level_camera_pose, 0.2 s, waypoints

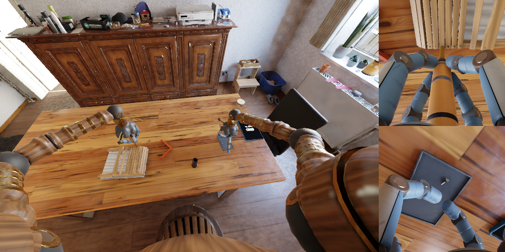R 312 958 619, 0 100 -1, 100 0 -6, 8, tips 0 -14 163, 146 0 157, 0 14 163, -144 0 160. L -406 811 508, 0 100 1, -68 0 -74, 24, tips 0 22 178, 22 0 178, 0 -21 178, -22 0 178. Base. Camera 992, 0 79 61, 100 0 0
R578739405500600499600500494008t500500500i500500500m500500500r500500500 L399703377500600501432500426024t500500500i500500500m500500500r500500500 B500500500

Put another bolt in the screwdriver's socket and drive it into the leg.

R578739405500600499600500494009i501500500r498500498 L399704377500600501432500426009t500489494i483500491m500518490r517500491
